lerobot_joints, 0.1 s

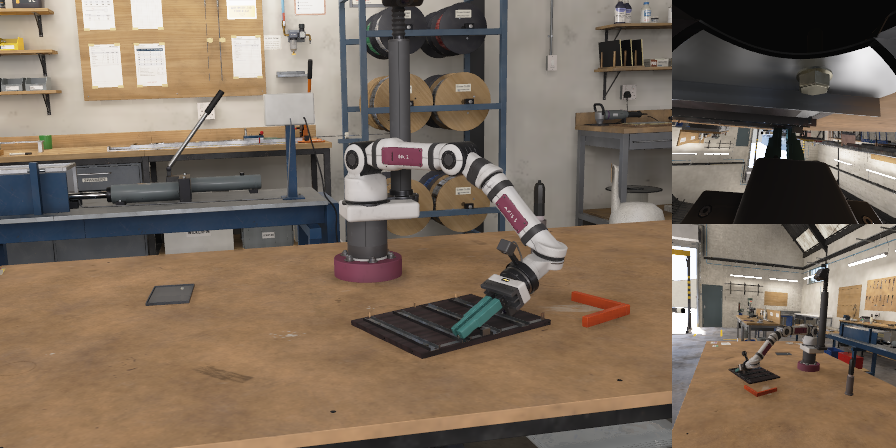R joints -29 81 52 -93 93 -74, 533 51 25, 31 -84 -44, 94 35 0, 6. Camera 1698 -378 447, -97 17 -18, 18 98 -3
{"j1.pos": -29.1, "j2.pos": 81.4, "j3.pos": 52.2, "j4.pos": -93.0, "j5.pos": 93.2, "j6.pos": -74.4, "grip.pos": 8}

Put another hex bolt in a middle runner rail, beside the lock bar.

{"j1.pos": -29.0, "j2.pos": 80.9, "j3.pos": 52.6, "j4.pos": -92.6, "j5.pos": 93.0, "j6.pos": -74.7, "grip.pos": 0}
